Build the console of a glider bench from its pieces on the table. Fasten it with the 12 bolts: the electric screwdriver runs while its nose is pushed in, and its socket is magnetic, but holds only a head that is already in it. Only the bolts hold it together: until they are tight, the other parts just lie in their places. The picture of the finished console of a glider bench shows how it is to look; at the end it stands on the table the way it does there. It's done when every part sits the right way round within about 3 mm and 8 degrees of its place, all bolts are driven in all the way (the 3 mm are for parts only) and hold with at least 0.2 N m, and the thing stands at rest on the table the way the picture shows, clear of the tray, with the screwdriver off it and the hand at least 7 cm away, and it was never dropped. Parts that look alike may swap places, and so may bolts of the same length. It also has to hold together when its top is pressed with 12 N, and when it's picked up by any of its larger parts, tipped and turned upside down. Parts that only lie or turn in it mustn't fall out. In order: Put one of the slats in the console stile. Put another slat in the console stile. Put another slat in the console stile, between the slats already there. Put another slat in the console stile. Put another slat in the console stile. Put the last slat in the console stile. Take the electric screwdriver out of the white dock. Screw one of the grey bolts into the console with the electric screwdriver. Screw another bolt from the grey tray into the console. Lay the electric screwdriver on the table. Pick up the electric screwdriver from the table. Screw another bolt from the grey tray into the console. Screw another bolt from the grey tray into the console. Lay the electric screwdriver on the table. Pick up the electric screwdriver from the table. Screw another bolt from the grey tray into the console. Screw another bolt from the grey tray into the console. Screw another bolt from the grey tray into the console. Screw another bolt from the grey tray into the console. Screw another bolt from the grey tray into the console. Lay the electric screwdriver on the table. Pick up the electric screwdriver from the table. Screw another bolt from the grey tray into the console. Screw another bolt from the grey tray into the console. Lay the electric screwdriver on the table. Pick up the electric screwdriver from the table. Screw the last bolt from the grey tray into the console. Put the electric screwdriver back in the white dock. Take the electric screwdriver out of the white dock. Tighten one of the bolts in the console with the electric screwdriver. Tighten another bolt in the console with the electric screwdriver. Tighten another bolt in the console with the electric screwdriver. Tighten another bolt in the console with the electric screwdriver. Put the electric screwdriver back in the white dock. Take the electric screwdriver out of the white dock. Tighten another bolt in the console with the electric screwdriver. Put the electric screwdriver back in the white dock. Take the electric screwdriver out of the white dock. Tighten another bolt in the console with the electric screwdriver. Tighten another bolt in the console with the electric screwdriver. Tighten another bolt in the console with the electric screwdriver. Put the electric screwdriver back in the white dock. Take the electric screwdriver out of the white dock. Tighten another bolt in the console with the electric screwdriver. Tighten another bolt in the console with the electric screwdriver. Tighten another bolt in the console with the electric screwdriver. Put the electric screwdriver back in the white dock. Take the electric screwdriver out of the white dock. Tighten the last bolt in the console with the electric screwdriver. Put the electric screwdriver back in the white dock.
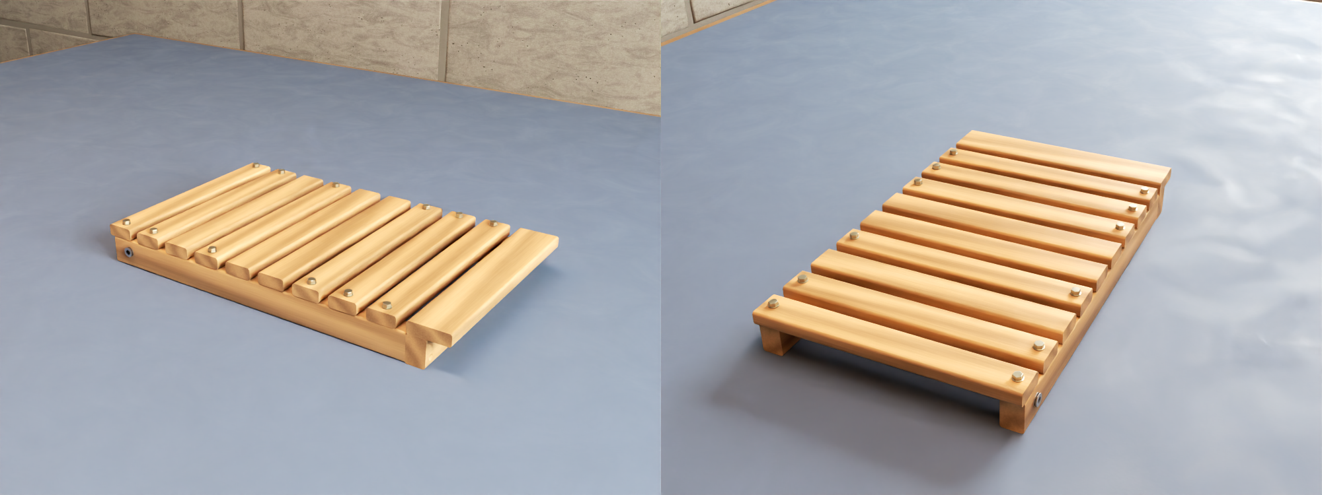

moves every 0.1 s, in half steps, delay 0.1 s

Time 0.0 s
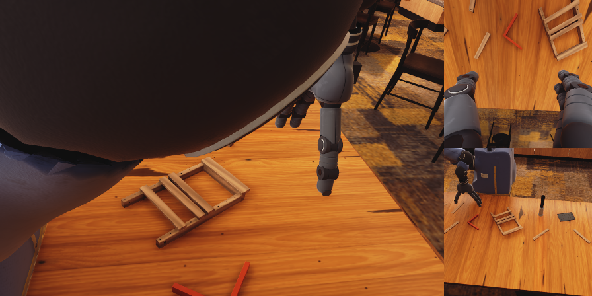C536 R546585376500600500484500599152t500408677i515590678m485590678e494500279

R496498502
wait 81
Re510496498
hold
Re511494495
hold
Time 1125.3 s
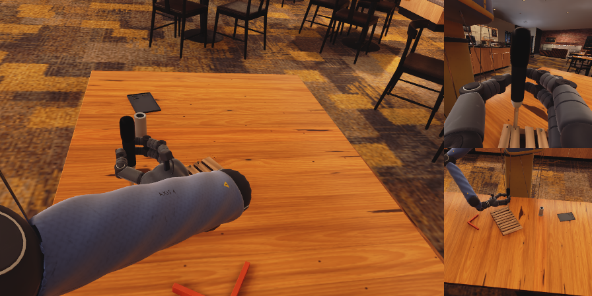C536 R459632425429500570570500571023t500478677i515523678m485523677e453565296

R509496516
R504496509
R493498499
R483498490
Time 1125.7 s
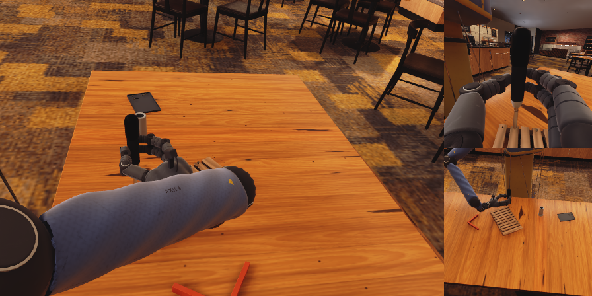C536 R461632427429500570570500571023t500478677i515523678m485523677e455567298

R482496488
R489496494
R500498504
R510496513
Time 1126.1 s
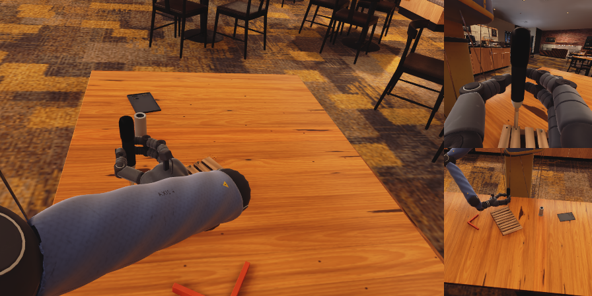C536 R459632425429500570570500571023t500478677i515523678m485523677e453566297

R511496515
hold
R493496499
R483496490
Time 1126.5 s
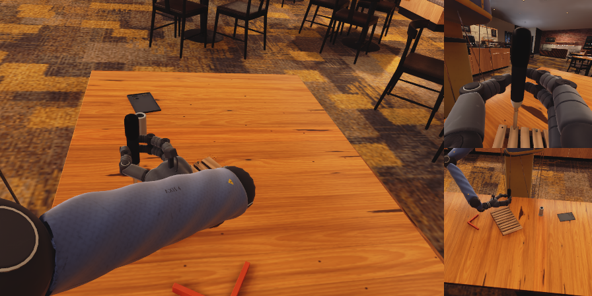C536 R461632427429500570570500571023t500478677i515523678m485523677e454567298

R480496489
hold
R498498501
R506498504
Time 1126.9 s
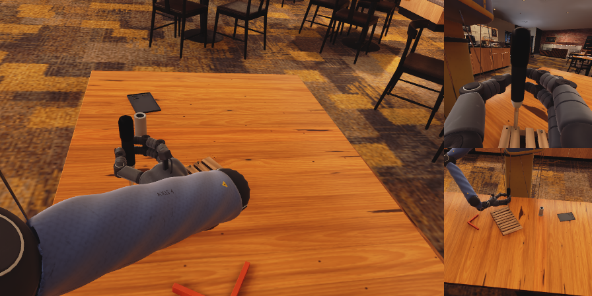C536 R459632425429500570570500571023t500478677i515523678m485523677e453566296

R509496505
hold
hold
hold
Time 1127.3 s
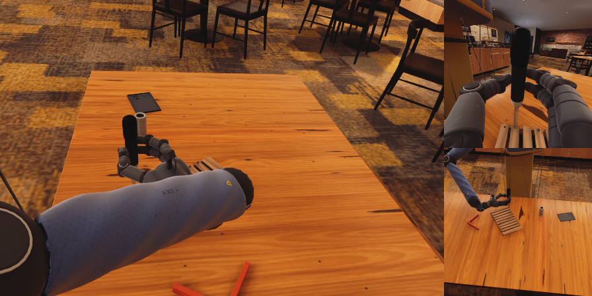C536 R460632426429500570570500571023t500478677i515523678m485523677e454566297

hold
Re478544514
hold
R494502501
R498508501e515494509
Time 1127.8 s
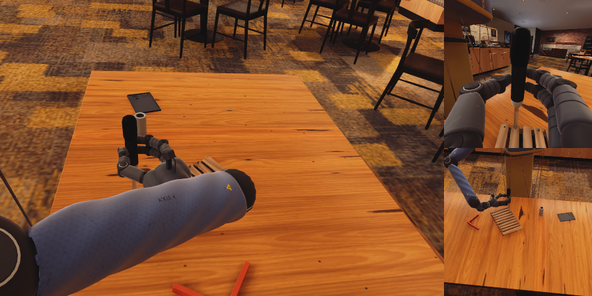C536 R460632426429500570570500571023t500478677i515523678m485523677e451572299

R496508502
hold
hold
hold
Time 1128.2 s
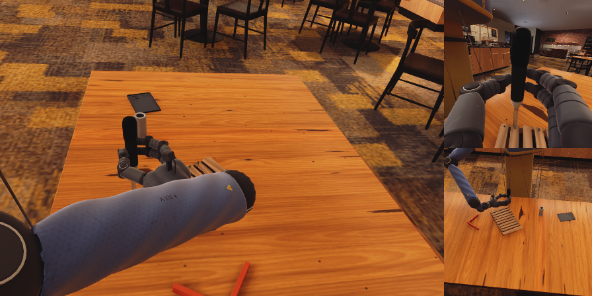C536 R460633426429500570570500571023t500478677i515523678m485523677e452571299

hold
hold
hold
R497502499
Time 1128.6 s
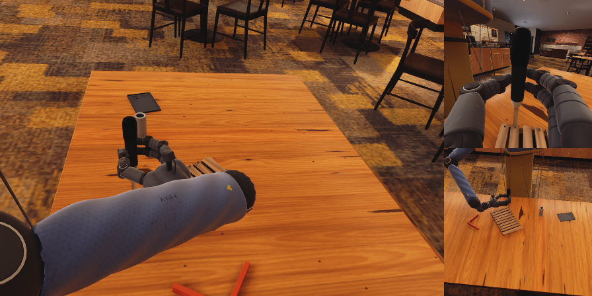C536 R460633426429500570570500571023t500478677i515523678m485523677e452571299

hold
hold
hold
hold
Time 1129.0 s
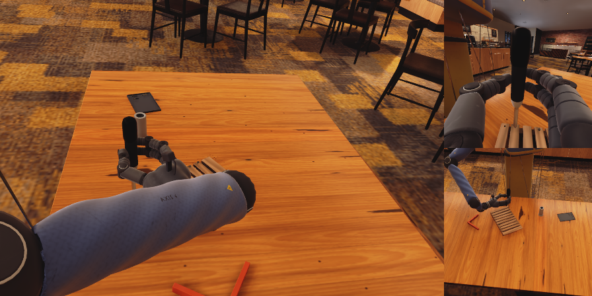C536 R460633426429500570570500571023t500478677i515523678m485523677e452571299

hold
hold
hold
hold
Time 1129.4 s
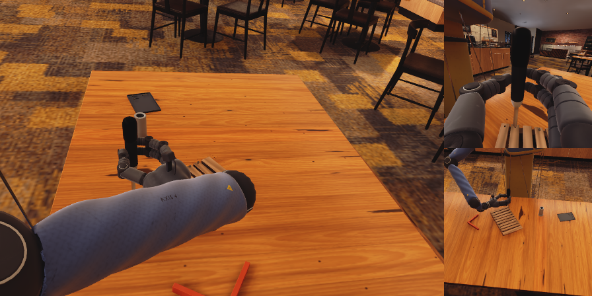C536 R460633426429500570570500571023t500478677i515523678m485523677e452571299

hold
hold
R496500502
R496498502e509488501
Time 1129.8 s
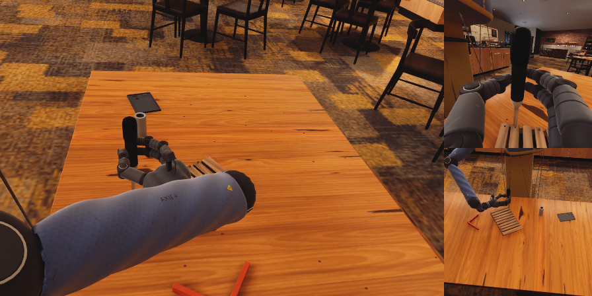C536 R460633426429500570570500571023t500478677i515523678m485523677e452571299

R496496502
R498494501e510482498
R496496500
hold
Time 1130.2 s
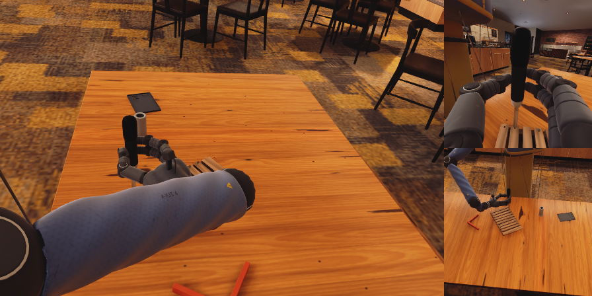C536 R460632426429500570570500571023t500478677i515523678m485523677e453569298

hold
hold
hold
Ri500481493
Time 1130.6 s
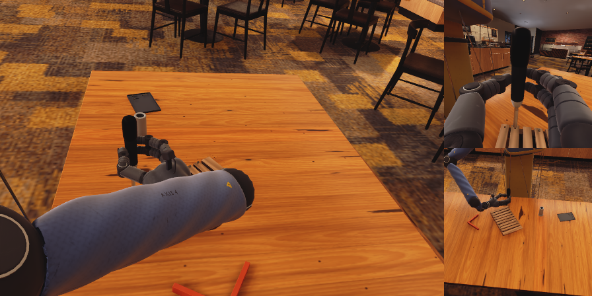C536 R460632426429500570570500571023t500478677i515523678m485523677e453568298

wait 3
R498496501
R498490501
R497480499
R498470501
R504466500
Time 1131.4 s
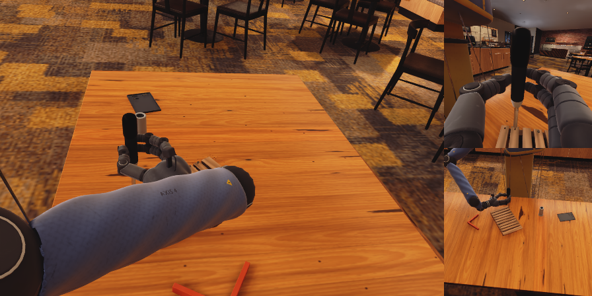C536 R461629426429500570570500571023t500478677i515523678m485523677e452567296

R513468501e515482500
R531478502e532476515
R542492502e543474525
R537496500501500502500
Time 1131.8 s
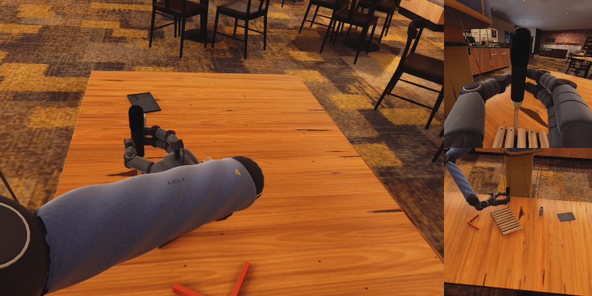C536 R467625426429500570570500571023t500478677i515523678m485523677e457562298

R525496498e528484519
R509494501
hold
hold
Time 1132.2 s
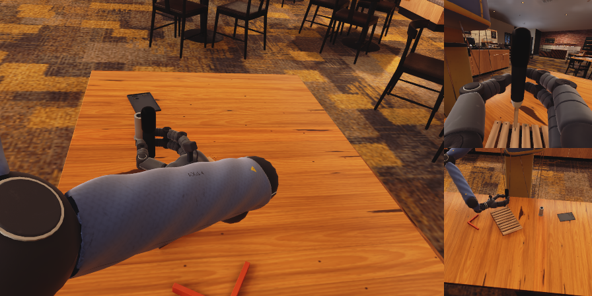C536 R471625425429499570570500571023t500478677i515523678m485523677e460560300

hold
R498498501
hold
hold
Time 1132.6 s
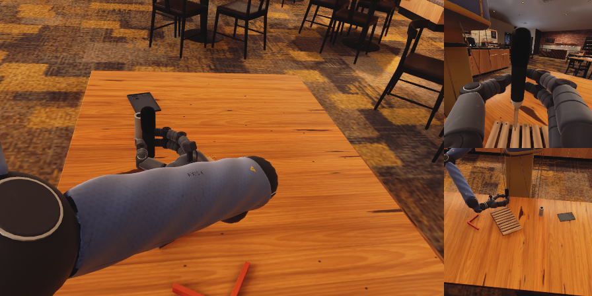C536 R471625425429499570570500571023t500478677i515523678m485523677e461561300

hold
hold
hold
hold
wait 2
